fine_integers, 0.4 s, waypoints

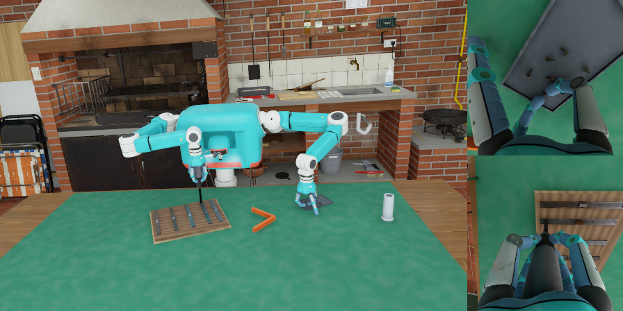R 329 -66 901, -2 -1 -100, 93 -37 -1, 22, tips 0 -17 123, 17 0 123, 0 18 122, -19 0 123. L 340 424 763, 0 0 -100, -39 92 0, 9, tips 0 11 111, 96 0 109, 0 -11 110, -96 0 108. Base. Camera 1813 335 1543, -93 -14 -33, -13 99 -7
32914,-6580,90137,-25913,-17661,273,2226,0,-1718,12280,1710,0,12263,0,1849,12209,-1855,0,12273,33983,42404,76265,6208,-30792,39,911,0,1142,11112,9595,0,10862,0,-1108,11025,-9626,0,10844,0,0,0

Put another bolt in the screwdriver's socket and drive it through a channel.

32900,-6619,89672,-25945,-17597,333,763,-100,488,10971,-1290,-500,10262,-200,-940,10439,1144,-400,10375,34000,42480,76252,6205,-30772,13,838,0,892,11104,9623,0,10837,0,-916,11159,-9600,0,10876,-25,2,1
